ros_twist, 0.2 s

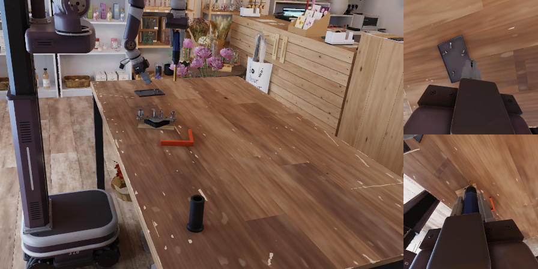R 508 -58 1097, 1 2 -100, 87 -50 0, 34. L 445 216 848, 45 3 -89, -38 -90 -22, 3. Base. Camera -26 -1707 1426, 35 84 -40, 93 -36 7

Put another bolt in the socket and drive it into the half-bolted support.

right_twist: {linear: {x: -0.001, y: -0.003, z: 0.000}, angular: {x: 0.00, y: 0.00, z: 0.00}}
right_gripper: {position: 0.024}
left_twist: {linear: {x: 0.042, y: -0.229, z: 0.022}, angular: {x: -0.30, y: -0.79, z: -0.15}}
left_gripper: {position: 0.000}
cmd_vel: {linear: {x: 0.000, y: 0.000}, angular: {z: 0.00}}
